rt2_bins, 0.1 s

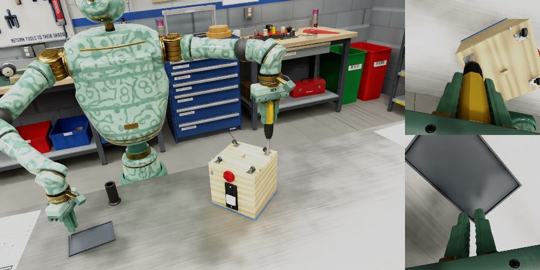R 492 -243 53, 1 0 -100, 92 -39 0, 9. L 522 451 317, -1 0 -100, 1 -100 0, 28. Base. Camera 1318 51 730, -87 19 -46, 26 96 -9

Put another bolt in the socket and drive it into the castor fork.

0 128 128 128 128 128 128 233 128 128 128 128 128 128 255 128 128 128
